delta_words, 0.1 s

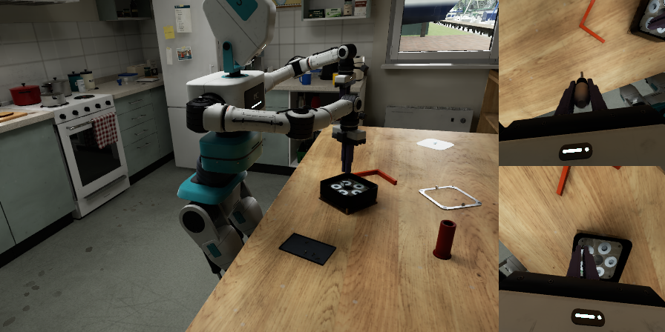R 353 547 1223, 0 100 0, 50 0 -86, 6. L 408 392 1515, 0 100 0, -59 0 -81, 29. Base. Camera 650, -2 39 92, 100 5 0

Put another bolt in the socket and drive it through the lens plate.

R left 10 up 17 near 16 tipaway 0 close 6 L up 1 close 29 B500500500
